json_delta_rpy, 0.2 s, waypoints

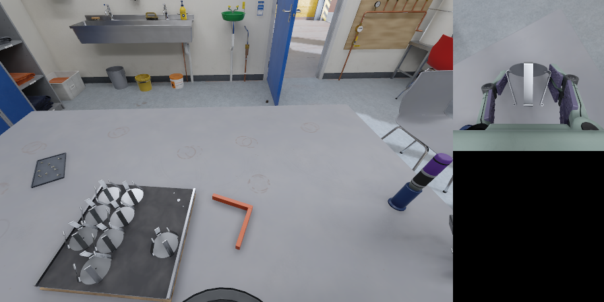R 390 -608 46, -24 -43 -87, -87 49 -1, 74. Base. Camera 239 -4 551, 74 -3 -67, -4 -100 0

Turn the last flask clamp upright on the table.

{"arm": {"position": {"x": 0.9, "y": 0.7, "z": -1.0}, "rotation": {"roll": 8.0, "pitch": -4.3, "yaw": -0.1}, "grip": 0.54}, "base": {"forward": 0.0, "left": 0.1, "turn_left": 0.0}}
